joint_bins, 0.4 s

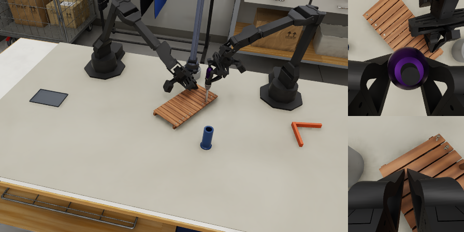R joints 69 27 100 53 39 -89, 145 45 35, -32 56 -77, 87 50 0, 4. L joints 63 -5 113 7 47 -16, 227 103 152, 11 -41 -91, -96 -26 0, 29. Camera 1261 138 887, -72 -12 -69, -21 98 4

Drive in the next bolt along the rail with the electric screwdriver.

128 128 128 128 128 128 16 128 126 127 127 129 130 97
